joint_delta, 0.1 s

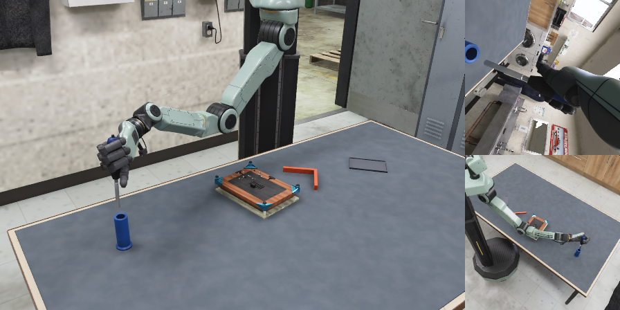R joints 46 45 68 41 -38 -114, 751 -588 276, 50 -83 -22, 86 49 12, 0, tips 79 115 94, 28 53 103, 7 46 92, -15 46 83. Torso joints 537. Base. Camera 1830 -275 836, -89 5 -44, 6 100 1

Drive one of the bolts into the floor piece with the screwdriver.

R502498509496493508500t500499501i500500492m500501492r499501495 B481500500
